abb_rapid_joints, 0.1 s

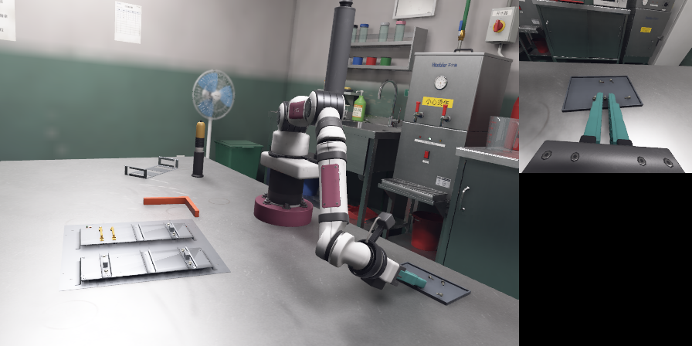R joints -63 75 73 32 95 1, -2 446 16, -91 12 -40, 13 99 0, 10. Camera 711 862 376, -57 -79 -22, -82 56 10
MoveAbsJ [-62.5,75.4,73.0,32.4,94.8,1.2], vmax, fine, tool0;
g_MoveTo 9.5;

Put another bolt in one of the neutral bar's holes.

MoveAbsJ [-62.5,75.1,73.3,32.4,94.8,1.3], vmax, fine, tool0;
g_MoveTo 9.8;
